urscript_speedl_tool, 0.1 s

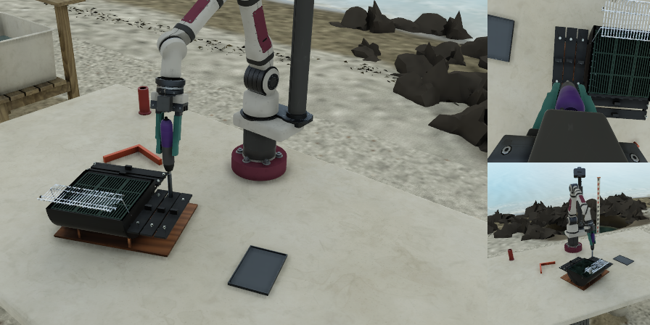R -176 620 1176, -7 97 -24, -97 0 25, 29. Camera 839, 1 49 87, 100 -1 0

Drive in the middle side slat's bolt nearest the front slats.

speedl(in_tool([0.000, 0.000, 0.000, 0.00, 0.00, 0.00]), a=5)
rq_move(254)
